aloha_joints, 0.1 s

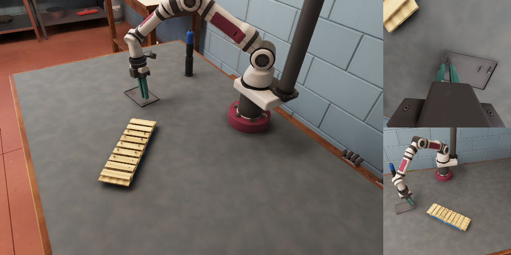R joints 47 53 80 -12 65 -83, 318 -319 36, -4 15 -99, 25 -95 -16, 11. Camera 667 580 685, -42 -63 -66, -85 53 4
[0.827, 0.931, 1.389, -0.214, 1.131, -1.449, 0.14]

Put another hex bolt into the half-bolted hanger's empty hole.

[0.825, 0.940, 1.387, -0.214, 1.124, -1.447, 0.14]
